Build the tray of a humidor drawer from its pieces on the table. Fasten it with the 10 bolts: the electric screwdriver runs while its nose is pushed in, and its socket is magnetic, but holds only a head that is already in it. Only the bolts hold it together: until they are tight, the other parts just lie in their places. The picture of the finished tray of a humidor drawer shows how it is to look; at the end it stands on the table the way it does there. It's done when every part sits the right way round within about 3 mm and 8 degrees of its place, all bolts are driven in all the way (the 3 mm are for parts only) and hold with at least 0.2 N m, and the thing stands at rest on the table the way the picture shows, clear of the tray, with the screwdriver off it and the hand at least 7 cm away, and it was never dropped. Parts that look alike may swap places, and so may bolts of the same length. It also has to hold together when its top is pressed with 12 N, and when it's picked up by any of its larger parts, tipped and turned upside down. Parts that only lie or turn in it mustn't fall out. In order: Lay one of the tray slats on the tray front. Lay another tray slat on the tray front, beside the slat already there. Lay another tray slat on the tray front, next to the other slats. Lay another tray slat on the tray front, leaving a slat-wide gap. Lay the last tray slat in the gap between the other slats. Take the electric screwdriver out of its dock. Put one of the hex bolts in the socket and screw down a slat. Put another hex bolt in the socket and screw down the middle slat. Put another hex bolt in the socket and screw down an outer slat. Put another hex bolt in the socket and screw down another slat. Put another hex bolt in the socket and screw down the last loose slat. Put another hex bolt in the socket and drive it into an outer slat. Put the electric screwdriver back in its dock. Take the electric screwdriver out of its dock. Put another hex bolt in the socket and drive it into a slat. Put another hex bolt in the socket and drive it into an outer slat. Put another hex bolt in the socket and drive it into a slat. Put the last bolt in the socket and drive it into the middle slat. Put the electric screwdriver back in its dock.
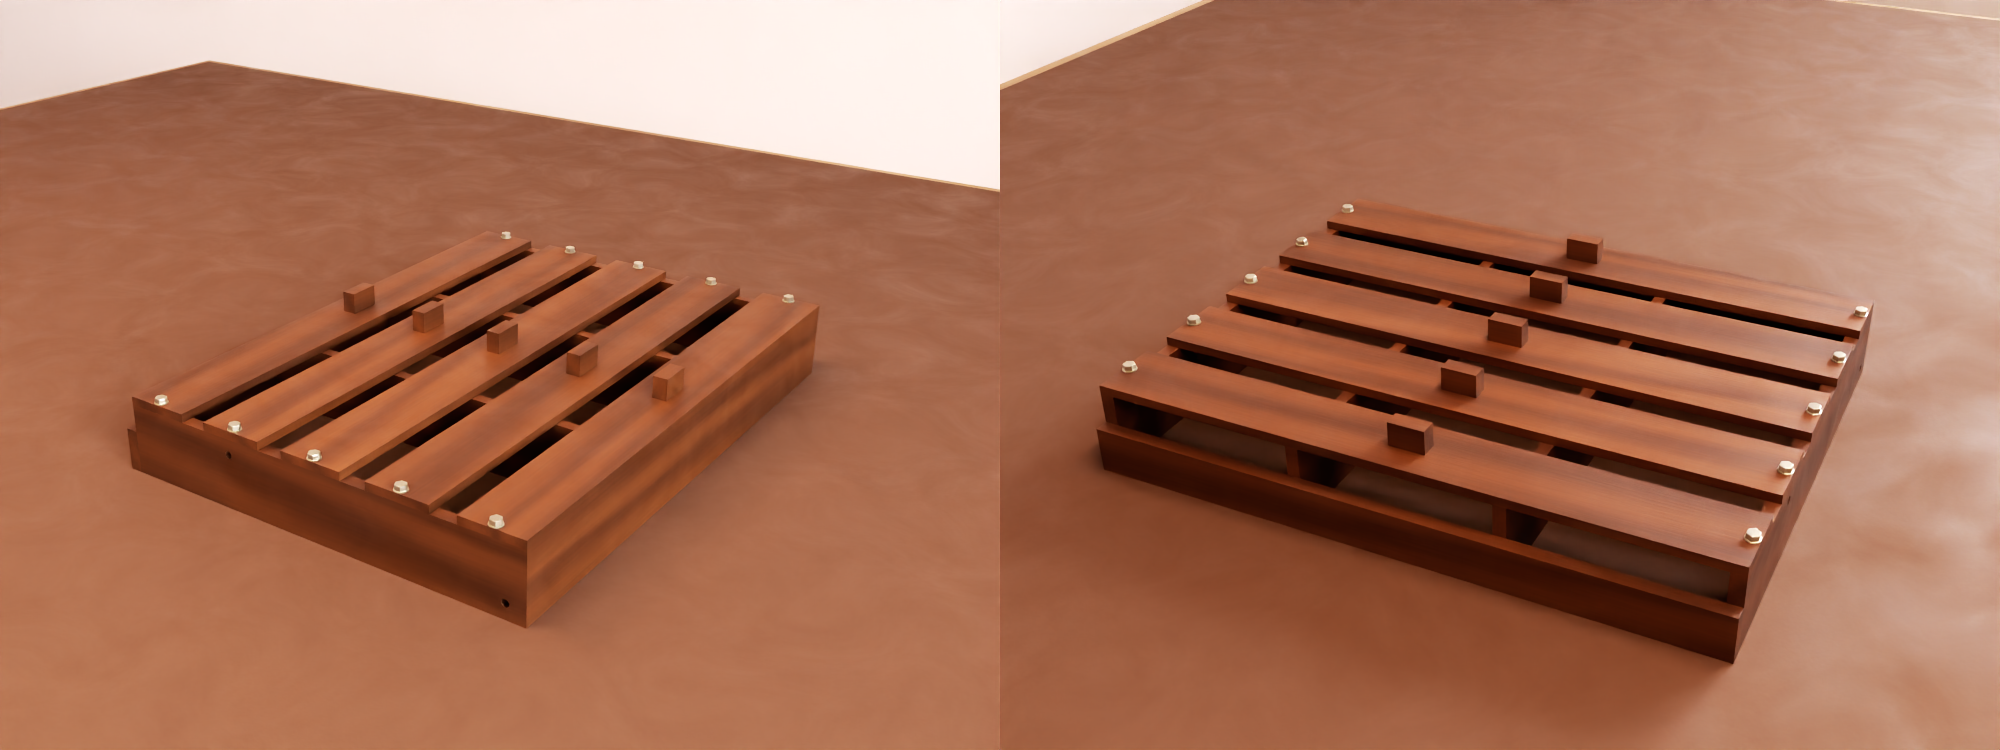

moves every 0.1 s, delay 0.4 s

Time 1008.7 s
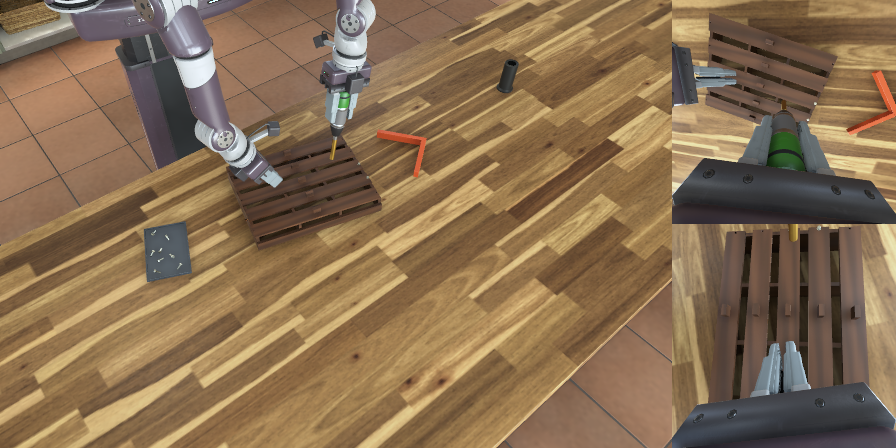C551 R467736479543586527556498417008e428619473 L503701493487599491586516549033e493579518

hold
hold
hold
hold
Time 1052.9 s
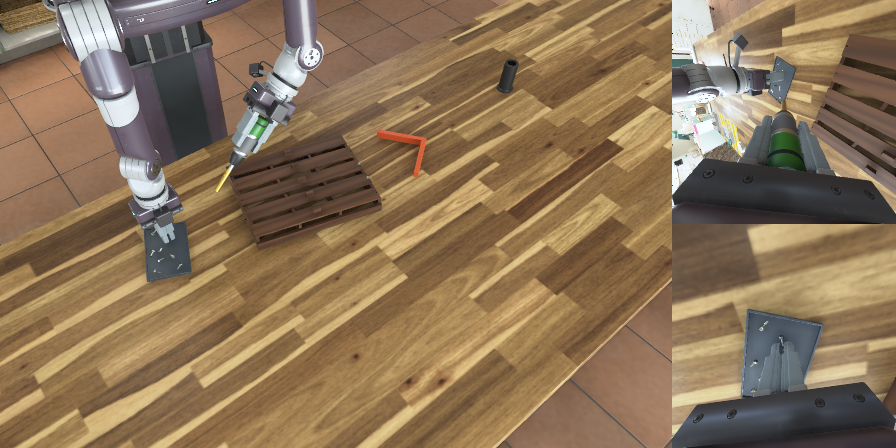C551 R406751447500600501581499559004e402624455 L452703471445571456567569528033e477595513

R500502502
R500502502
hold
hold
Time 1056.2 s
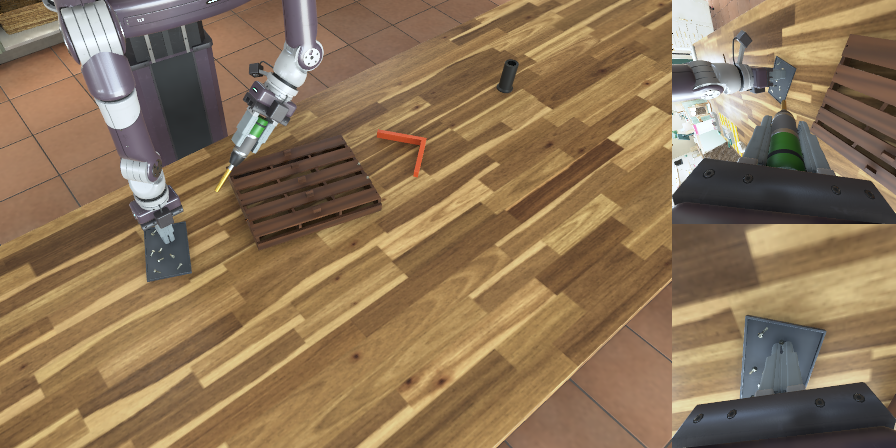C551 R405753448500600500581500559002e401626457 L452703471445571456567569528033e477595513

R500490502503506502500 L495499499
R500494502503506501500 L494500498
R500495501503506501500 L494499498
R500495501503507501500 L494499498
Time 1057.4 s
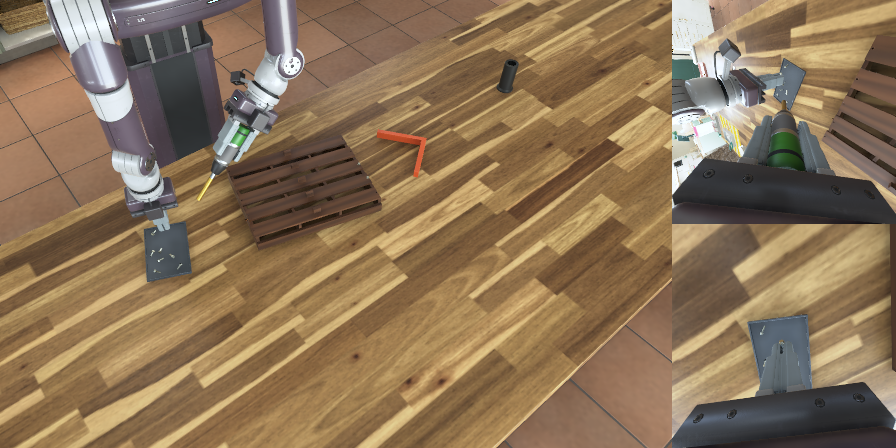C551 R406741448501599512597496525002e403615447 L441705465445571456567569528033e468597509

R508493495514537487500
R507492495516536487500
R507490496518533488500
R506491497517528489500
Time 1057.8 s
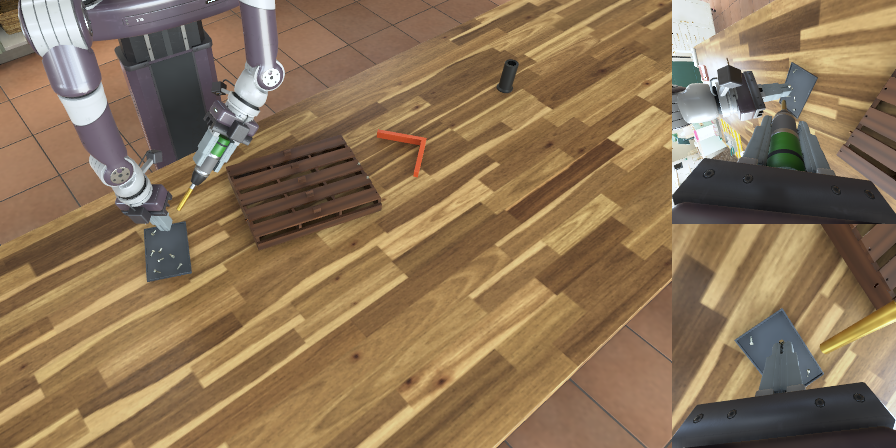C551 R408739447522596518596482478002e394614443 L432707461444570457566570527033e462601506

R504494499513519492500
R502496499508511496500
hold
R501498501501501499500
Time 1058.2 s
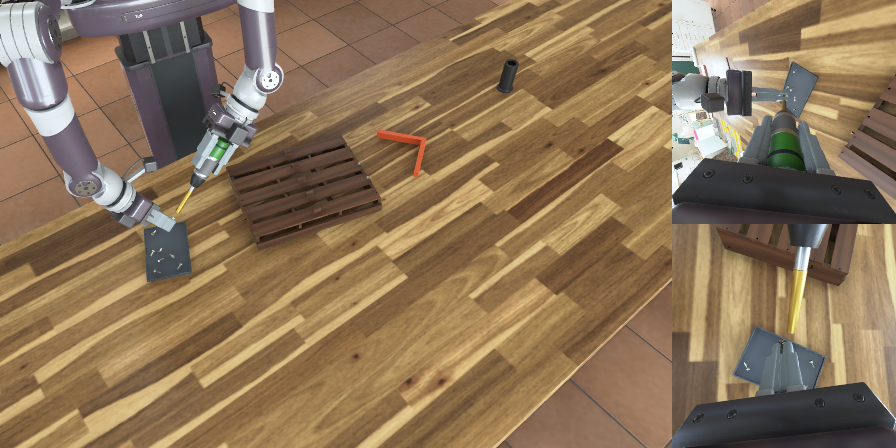C551 R411736444548585521567480428002e382618441 L432708460444570457566570527033e462601506

hold
R500499502
hold
hold
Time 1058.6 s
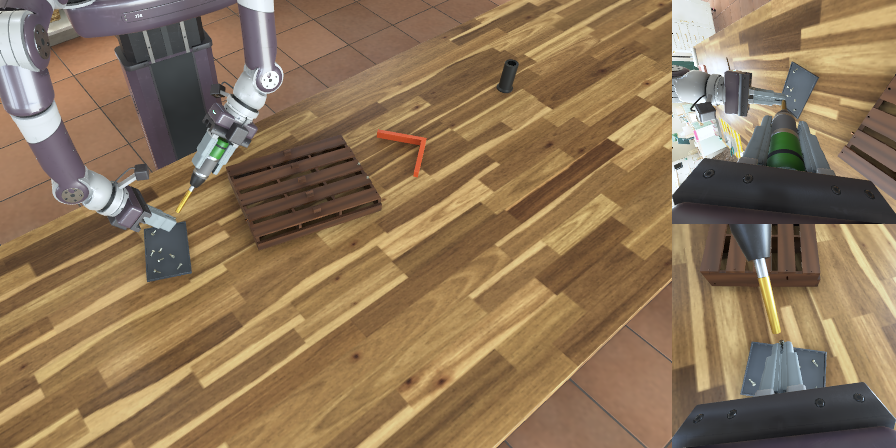C551 R412734443558578522550486415002e377620440 L432708460444570457566570527033e462601506

hold
hold
hold
hold
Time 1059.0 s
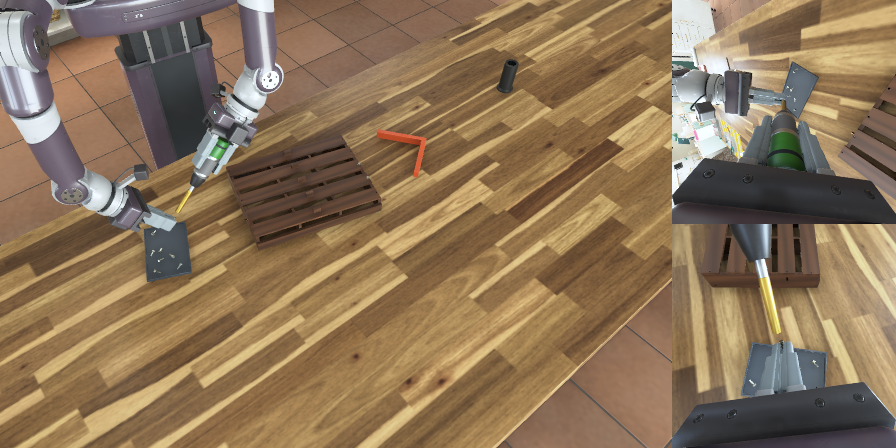C551 R412734443559578522550486415002e377621440 L432708460444570457566570527033e462601506

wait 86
L500500500
L499501499
L498502498
R500498501 L497502497
L498502497
L498502499
L499502500
L498501500
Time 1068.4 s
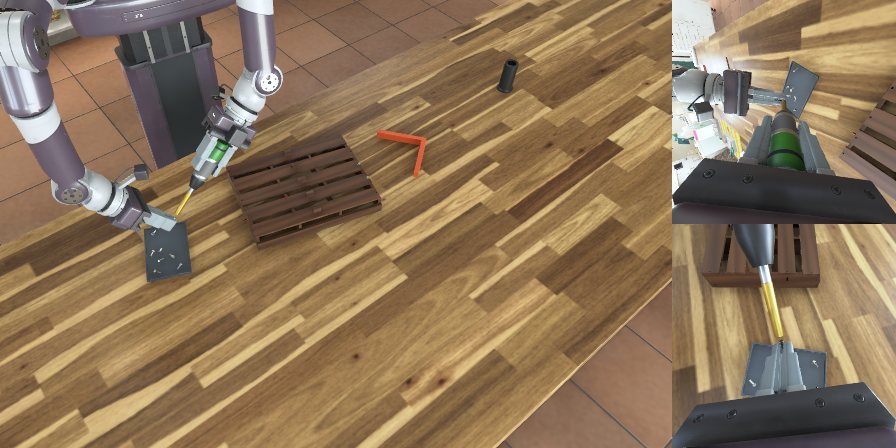C551 R412734443559578522550486415002e377621440 L431709459444570457566570527033e461602505

R501498502500500500500 L498502500
L497502500
L498502500
hold
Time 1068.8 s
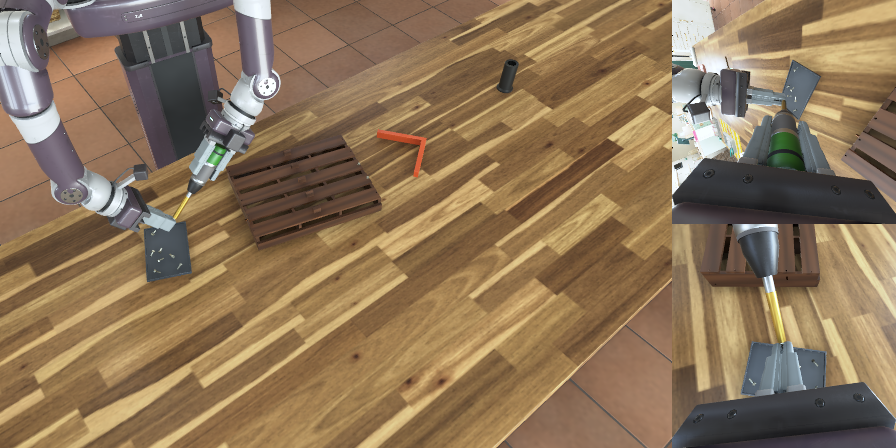C551 R412734443559578522550486415002e377620440 L430711458444570457566570527033e461604504

hold
hold
L500499501
L501498502
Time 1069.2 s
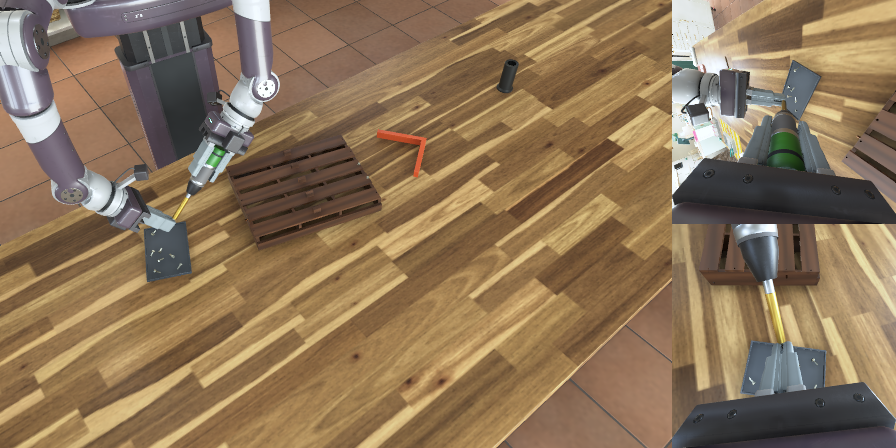C551 R412734443558579521550486415002e377620440 L430711458444570456566570527033e460605504

L502498502
L502498502
hold
hold
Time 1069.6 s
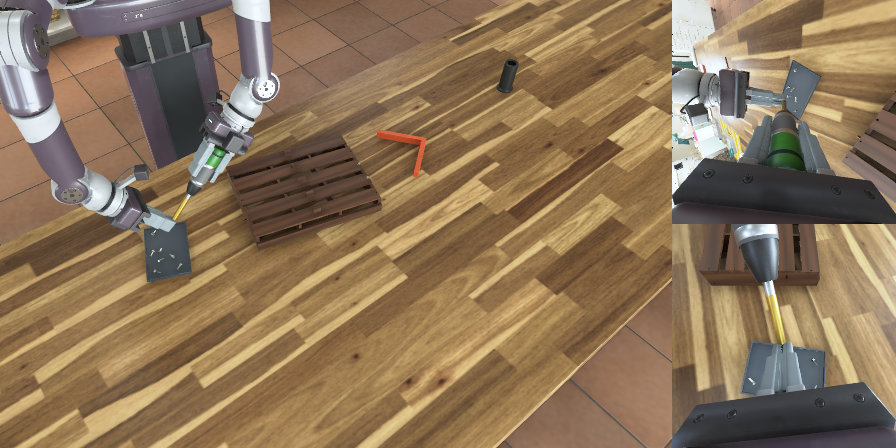C551 R412734443558579521550486415001e377620440 L430711458444570457566570527033e460605504

hold
hold
hold
hold
hold
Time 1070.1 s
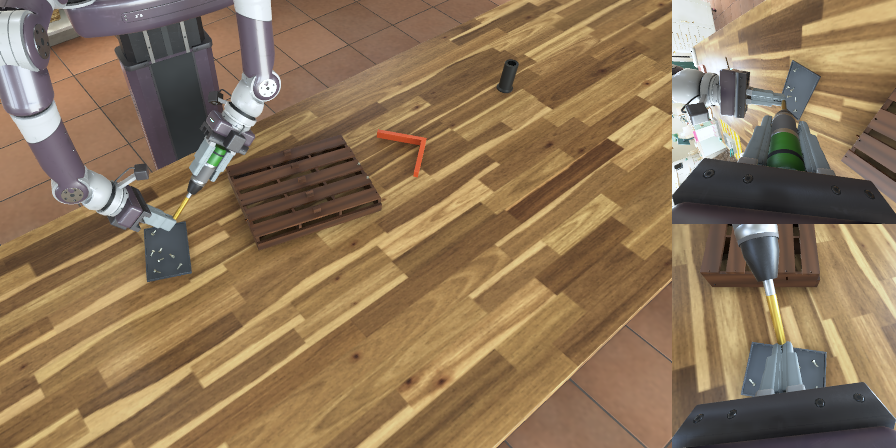C551 R412734443559578522550486415001e377620440 L430711458443570457566570527033e461605504

hold
hold
hold
hold
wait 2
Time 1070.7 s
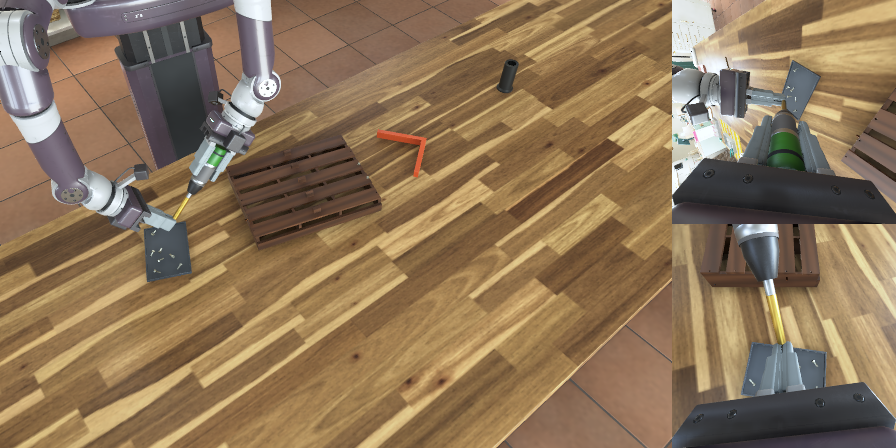C551 R412734443559578522550486415001e377620440 L430711458443570457566570527033e461605504

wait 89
R501500502500500500514
R501500502500500500508
hold
hold
R500498501
R498498501 L502497503
R497497500 L504495505
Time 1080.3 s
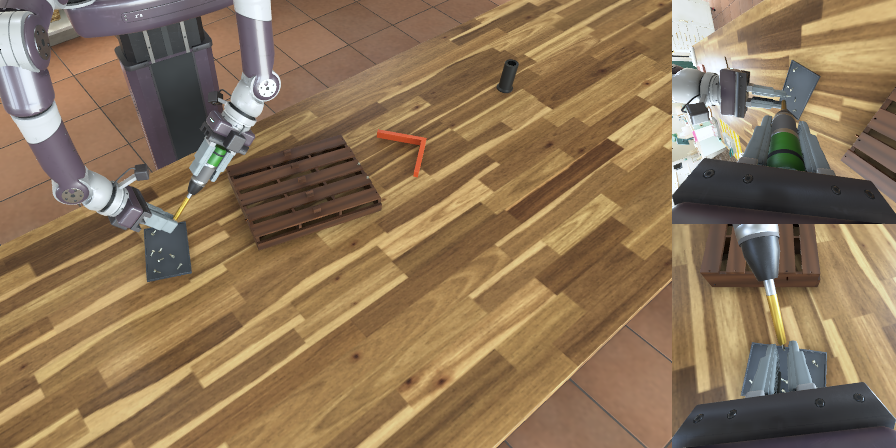C551 R412734444559578522550486415011e377620440 L431711458444570457566570527033e461604504

R500496500 L510492506501500499500
R505495501 L517489506502500498500
R517496504500500502500 L527489505505501497500
R530498506501500503500 L536491504508501496500
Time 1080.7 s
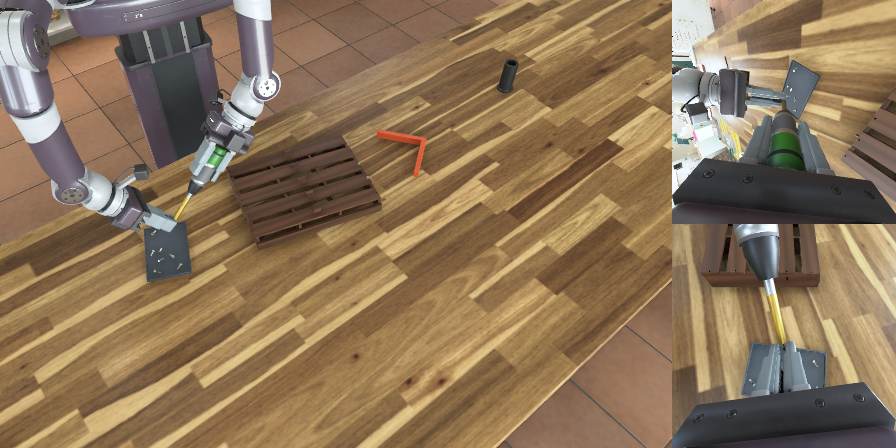C551 R412734443559578522550486415008e377620440 L431711458444570457566570527033e461604504

R539499508501500503500 L541493504510501495500
R542499510501500502500 L542493503511501495500
R543500511501500502500 L542493501511501494500
R542501511501501502500 L542494501511501494500
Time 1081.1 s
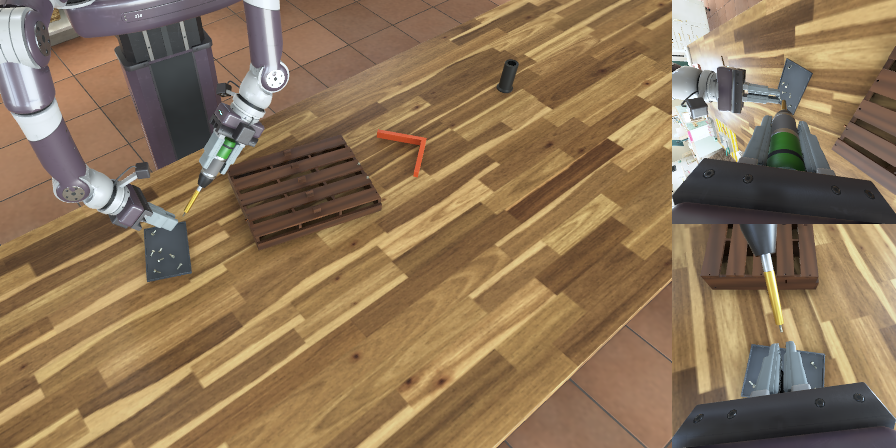C551 R415733444558579522550487415008e380619440 L438707460446574460568567530033e465599505

R541501511501501503500 L543495501511501494500
R542501510501500503500 L544496502511501493500
R543501510501500502500 L543497502511501493500
R543500509501500502500 L541497502511501493500
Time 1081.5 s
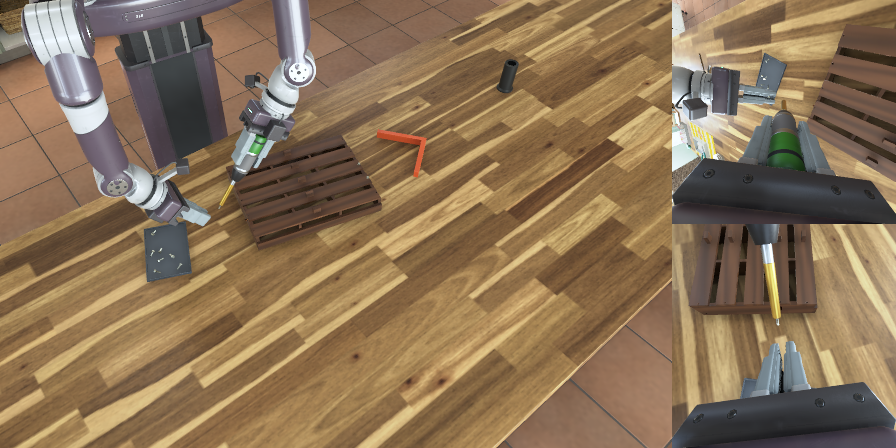C551 R432733447554581524551491415008e397618444 L455705461450583474573556538033e475594504

R543499508501501502500 L542497503509501493500
R543499508501501502500 L542498506507501492500
R541501508501500502500 L540498508504500491500
R539503508501500502500 L539497510502499489500
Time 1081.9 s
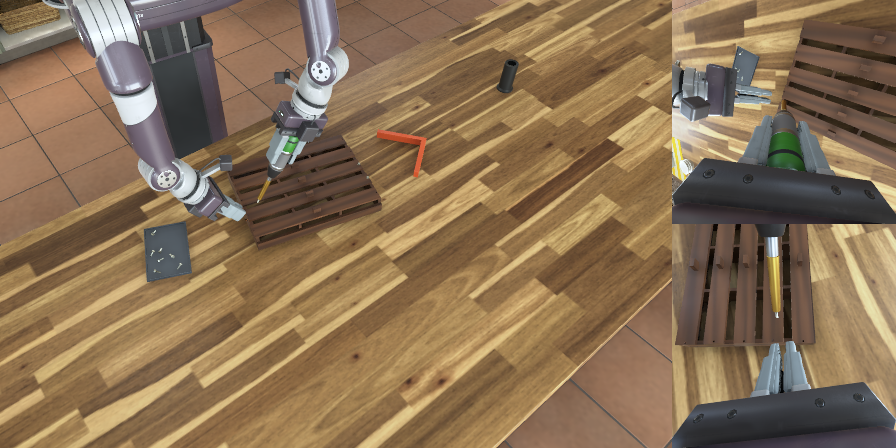C551 R451734452550583525551495414008e412619452 L474703462457590489579542545033e482593502

R528507507 L538497511501499489500
R517510505500501501500 L538497512500499489500
R508510502 L537498512500499489500
R502508500 L536499513500500489500
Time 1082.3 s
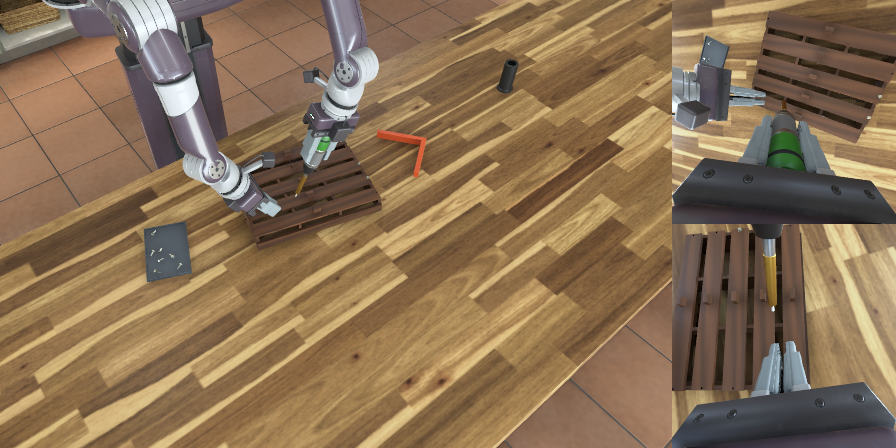C551 R470735455547584526551498414008e424622460 L492703464467595500583529548033e488595503

R499505500 L535499512500500490500
L533499510500499490500
L527502508500499491500
L519506506499500493500
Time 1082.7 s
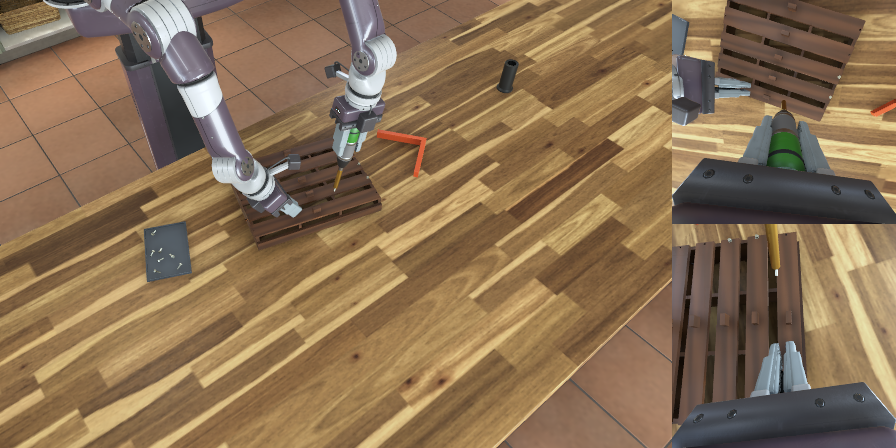C551 R479739457545585527550500414008e427629465 L509702470483599500586515550033e493593507

L510506504
L504504502
hold
L499499500
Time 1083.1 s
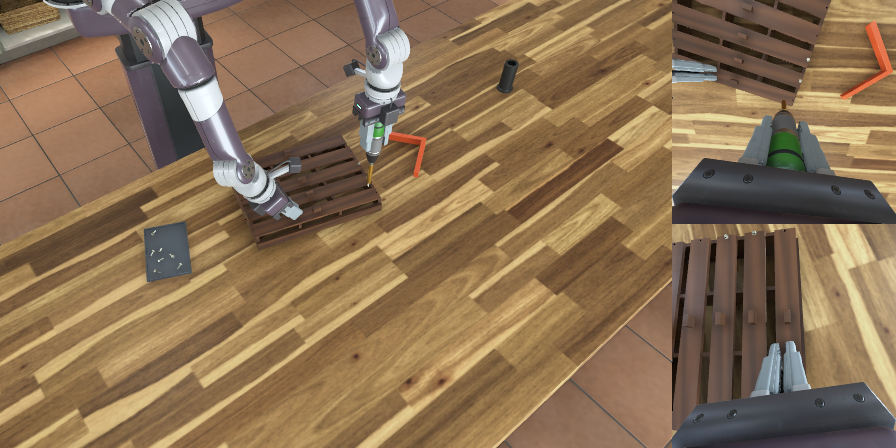C551 R479740457546585527550500414008e427631466 L523703474497600501586503550033e497593509

hold
hold
hold
hold
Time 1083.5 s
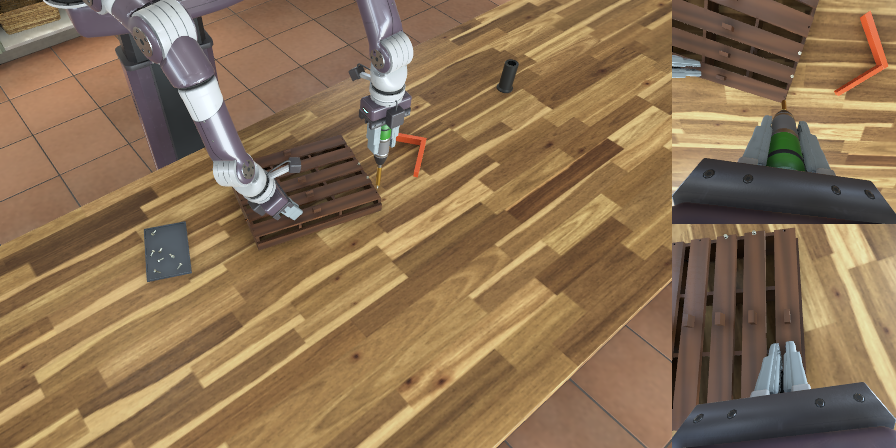C551 R479740457546585526550500414008e427631466 L526706475500600500587500550033e498595510

hold
hold
hold
hold
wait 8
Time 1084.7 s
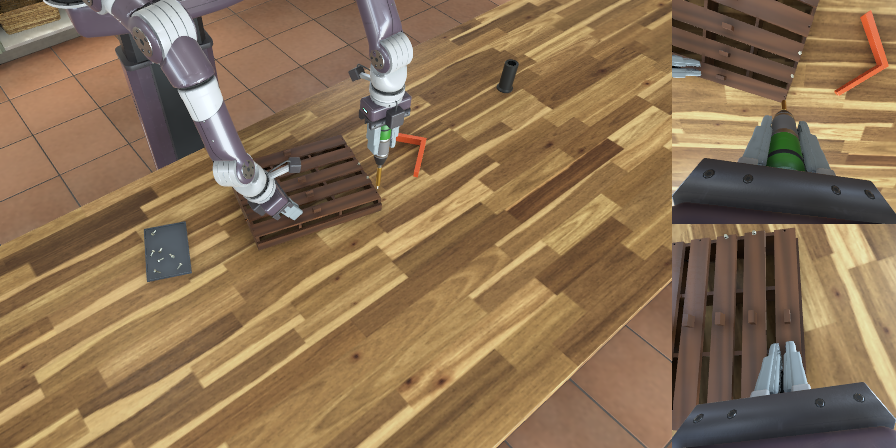C551 R479740457546585527550500414008e427631466 L526706475500600500586500550033e498595510

hold
hold
hold
hold
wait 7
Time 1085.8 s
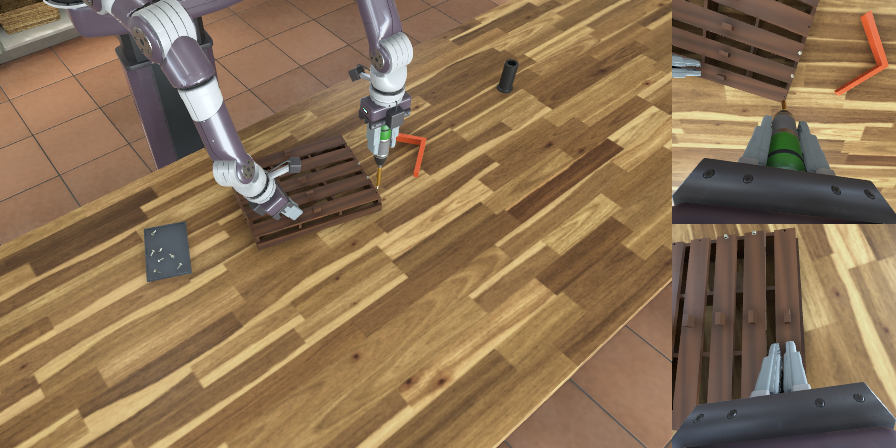C551 R479740457546585527550500414008e427631466 L526706475500600500586500550033e498595510

hold
hold
hold
hold
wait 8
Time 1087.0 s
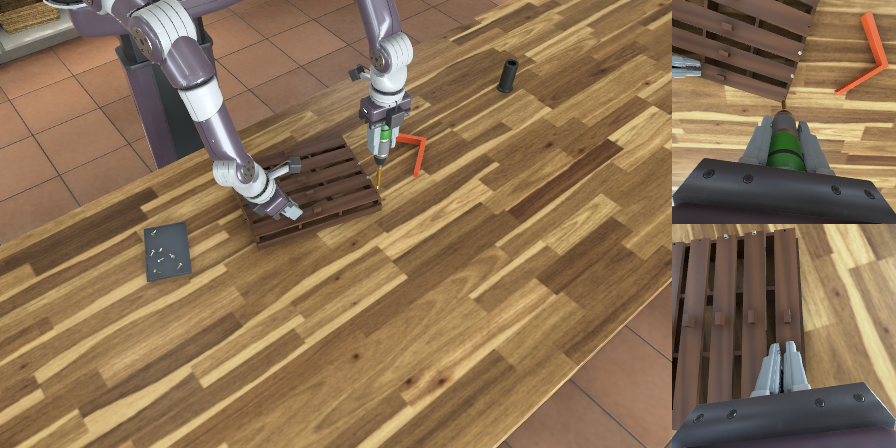C551 R479740457546585526550500414008e427631466 L526706475500600500586500550033e498595510

hold
hold
hold
hold
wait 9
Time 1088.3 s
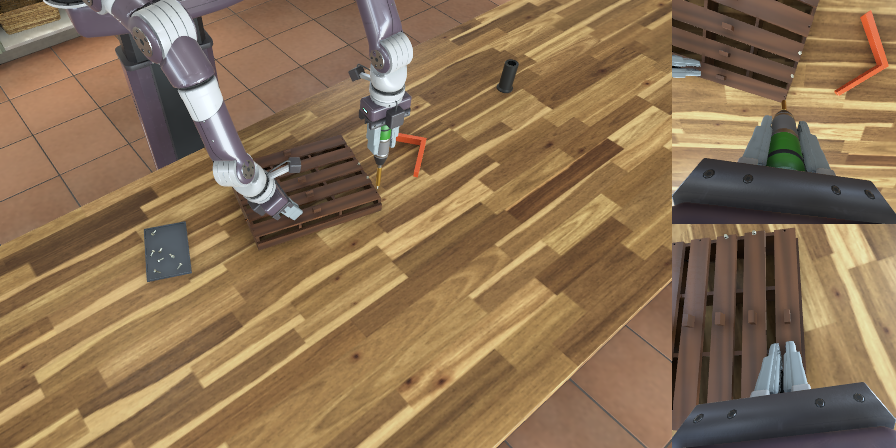C551 R479740457546585526550500414008e427631466 L526706475500600500586500550033e498595510

hold
hold
hold
hold
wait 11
